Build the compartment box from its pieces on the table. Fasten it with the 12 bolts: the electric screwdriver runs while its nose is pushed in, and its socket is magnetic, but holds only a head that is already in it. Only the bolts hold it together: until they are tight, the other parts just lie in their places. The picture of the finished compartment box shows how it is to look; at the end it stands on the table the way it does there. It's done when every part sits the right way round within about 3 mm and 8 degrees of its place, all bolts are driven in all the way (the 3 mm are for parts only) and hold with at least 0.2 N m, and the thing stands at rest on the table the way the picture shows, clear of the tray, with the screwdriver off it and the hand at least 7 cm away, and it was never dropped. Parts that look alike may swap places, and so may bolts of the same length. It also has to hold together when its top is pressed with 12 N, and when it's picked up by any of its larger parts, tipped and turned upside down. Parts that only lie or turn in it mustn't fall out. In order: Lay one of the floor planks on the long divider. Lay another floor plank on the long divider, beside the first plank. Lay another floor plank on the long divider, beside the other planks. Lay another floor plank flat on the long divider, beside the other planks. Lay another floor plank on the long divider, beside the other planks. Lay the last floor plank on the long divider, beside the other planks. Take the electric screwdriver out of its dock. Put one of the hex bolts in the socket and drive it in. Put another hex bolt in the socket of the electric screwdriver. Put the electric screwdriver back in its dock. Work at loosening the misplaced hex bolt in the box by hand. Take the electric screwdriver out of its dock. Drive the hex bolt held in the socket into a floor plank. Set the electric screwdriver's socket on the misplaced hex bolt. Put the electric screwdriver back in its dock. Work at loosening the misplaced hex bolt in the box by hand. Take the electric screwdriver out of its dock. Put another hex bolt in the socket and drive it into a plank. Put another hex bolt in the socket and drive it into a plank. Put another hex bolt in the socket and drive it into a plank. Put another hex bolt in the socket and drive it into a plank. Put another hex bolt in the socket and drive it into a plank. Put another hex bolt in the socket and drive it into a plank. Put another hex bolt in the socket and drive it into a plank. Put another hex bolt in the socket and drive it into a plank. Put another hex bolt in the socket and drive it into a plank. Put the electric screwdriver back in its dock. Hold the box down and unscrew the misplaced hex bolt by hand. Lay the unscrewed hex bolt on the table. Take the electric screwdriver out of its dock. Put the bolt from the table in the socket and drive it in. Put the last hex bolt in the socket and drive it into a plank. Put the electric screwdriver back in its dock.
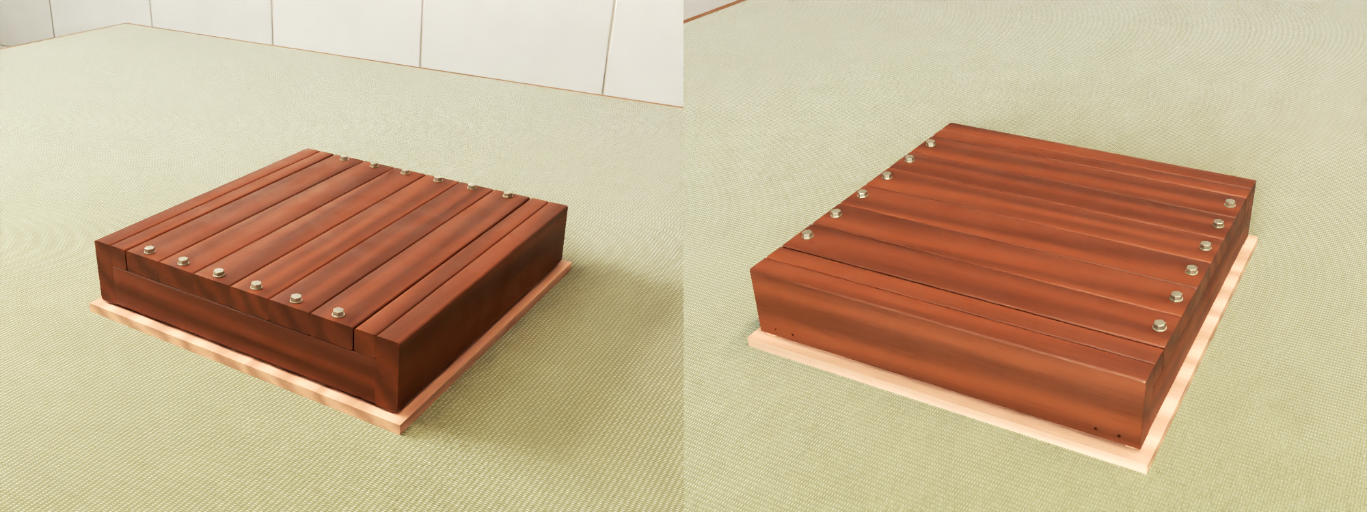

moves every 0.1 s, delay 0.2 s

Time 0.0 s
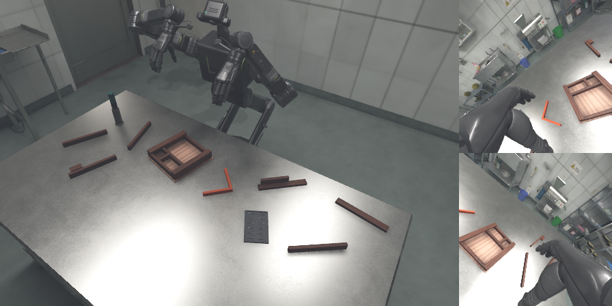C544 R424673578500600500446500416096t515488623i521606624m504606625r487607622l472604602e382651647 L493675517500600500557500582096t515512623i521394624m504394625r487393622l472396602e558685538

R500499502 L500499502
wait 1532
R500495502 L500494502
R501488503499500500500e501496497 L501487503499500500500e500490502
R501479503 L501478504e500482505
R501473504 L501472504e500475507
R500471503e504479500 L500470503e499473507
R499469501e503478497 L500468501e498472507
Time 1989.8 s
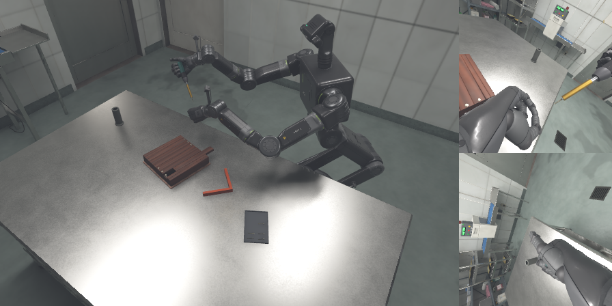C544 R420694608409506458473568568000t565595580i522545571m505544571r489541570l471546572e525723635 L456738577495554584596480519000t517459606i520449607m507456564r490458557l478458552e544728497

R502496479503494504500 L511500479496505503500t500504500i499494500m499500506r500502506l501502505
R504495472504492505500 L514500469495507504500t500507501i498491501m499499507r500501505l501503505
R505495469504491505500 L517501463495508504500t500506501i499493501l500502505
R506495467503491506500 L519500458494509505500t500503500m500500502r500500502l500500504
R507496465504490507500e502505495 L521501457493510505500m500500501r500500502l500500502
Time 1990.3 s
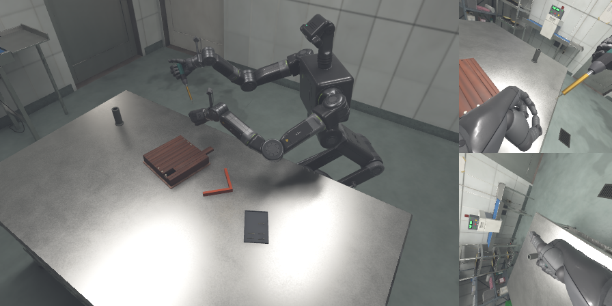C544 R420693601413503451465564568000t565595580i522545571m505544571r489541570l471546572e525725633 L459738569498558582598484514000t517462606i519444607m506456570r490459562l479461556e547729490

R508497464504489507500 L521501455492511505500m500501501r500500502
R509497464505489507500 L521502456492511505500r500500502
R509497463505489507500 L521502455492511505500m500501501
R510497463504489507500e502503495 L521502456493511505500m500501501e522493473
R510498463504488507500 L521501455493511505500
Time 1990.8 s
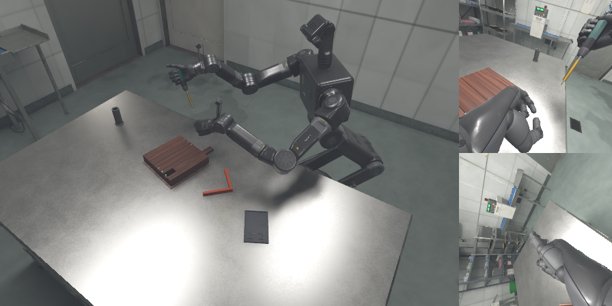C544 R424692582423497436445554564000t565595580i522545571m505544571r489541570l471546572e526728629 L470740546506568573600494498003t517466606i518441608m506456573r490459565l479461559e558728473

R510498465505488508500 L522500455493511505500
R511498465505489508500 L521500456493511505500
R513499464504489507500e501501494 L521501456492511505500
R514499464504489507500 L520503457492510505500
R514499466505489507500r500500497 L521503457492510505500
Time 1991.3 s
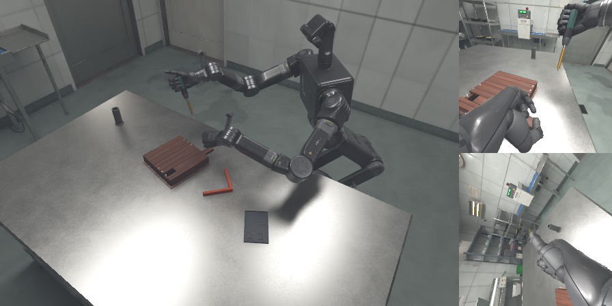C544 R429691562438493422426540555000t565595580i522545571m505544571r489541570l471546572e527729626 L481741522512578562598502479002t517466606i518441608m506457574r490459566l479461559e570725460

R515499466505488507500 L522502457492511505500
R516499466505488508500e500497496 L523501457492511505500
R516500466505489508500 L523501456493511505500
R517501467505489508500 L523501456493511505500
R518503467504489507500e498496496 L522502457492510505500
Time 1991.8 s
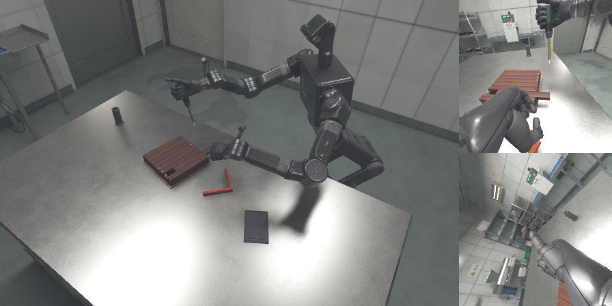C544 R437692543456492410412525541000t565595580i522545571m505544571r489541570l471546572e528729623 L492743499514587548592506461002t517466606i518441608m506457574r490459566l479461559e582721452

R518504468505489507500 L522502457492510505500
R518504470505489507500 L522502457492511505500e516488491
R519504470505489507500 L523501455492511505500
R518506472504490507500 L522501456492511505500
R516508475504490506500 L522501456492510505500
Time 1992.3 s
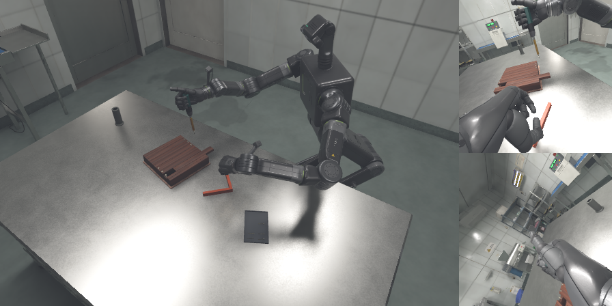C544 R447694525475495403403509524000t565595580i522545571m505544571r489541570l471546572e527728620 L503745475514593533582508444002t517466606i518441608m506457574r490459566l479461559e592716446

R513509480504492505500 L522501456493511505500
R511509486503494504500 L522501456492511505500
R509510490502496503500 L522502457492511505500
R506509494502497502500 L522502457492510505500
R503508497 L523502455492510505500
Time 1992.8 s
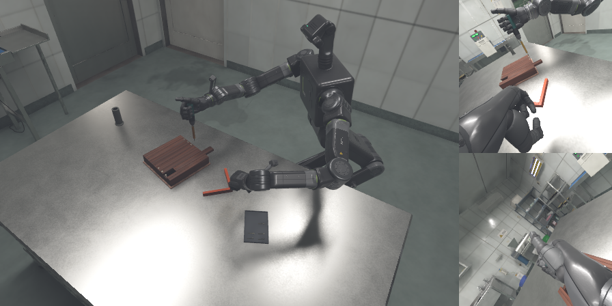C544 R454700513491499400400498509000t565595580i522545571m505544571r489541570l471546572e527726618 L514746452509598518569506428002t517466606i518441608m506457574r490459566l479461559e599712443

R502507499501499501500 L522503457492510505500
R502505500 L520507463493509504500
R501503501 L517513471495507504500
L513518479496505503500
L509521487497504501500
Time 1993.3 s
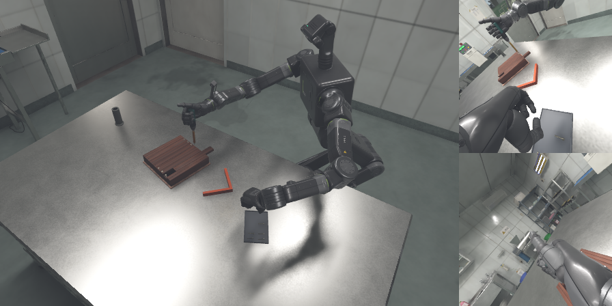C544 R456704510494500400400495506000t565595580i522545571m505544571r489541570l471546572e528727618 L525749429503600504555502417002t517466606i518441608m506457574r490459566l479461559e602709442

L505522495498502500500
L502520500
L501515501
L500509501
hold
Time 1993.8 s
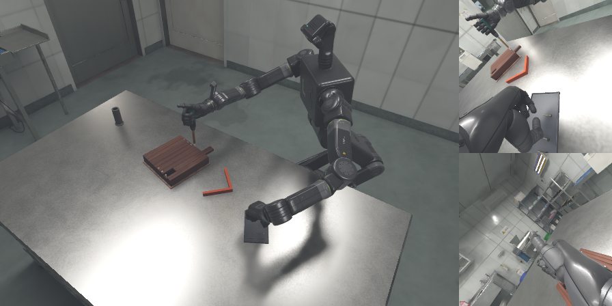C544 R456705510494500400400495506000t565595580i522545571m505544571r489541570l471546572e528727618 L529759422500600500551500414002t517466606i518441608m506457574r490459566l479461559e602712443

L501500501
hold
hold
L501498502
hold
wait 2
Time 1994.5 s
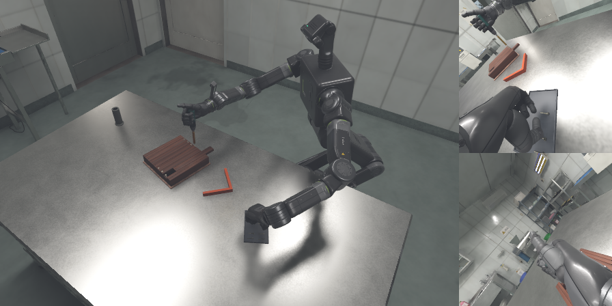C544 R456705510494500400400495506000t565595580i522545571m505544571r489541570l471546572e528727618 L528763422500600500551500414002t517466606i518441608m506457574r490459566l479461559e601713443

hold
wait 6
R500500502
R500501502
R500502502
R501502502
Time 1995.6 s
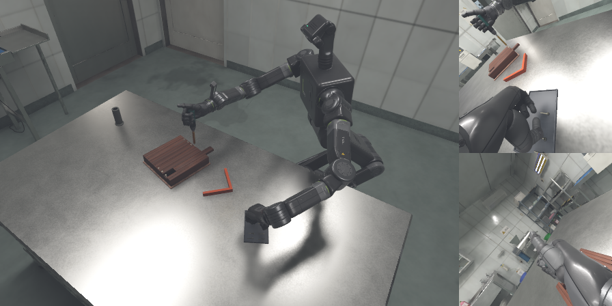C544 R456705510494500400400495506000t565595580i522545571m505544571r489541570l471546572e528727618 L528763422500600500551500414002t517466606i518441608m506457574r490459566l479461559e601713443

hold
R501500501
hold
hold
hold
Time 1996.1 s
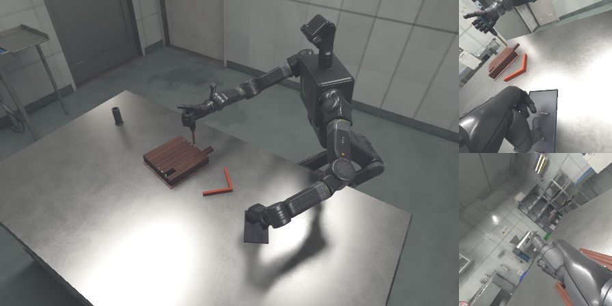C544 R455707511494500400400495506000t565595580i522545571m505544571r489541570l471546572e528728618 L528763422500600500551500414002t517466606i518441608m506457574r490459566l479461559e601713443

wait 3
R502497502
hold
R501498501
R501499501
hold
hold
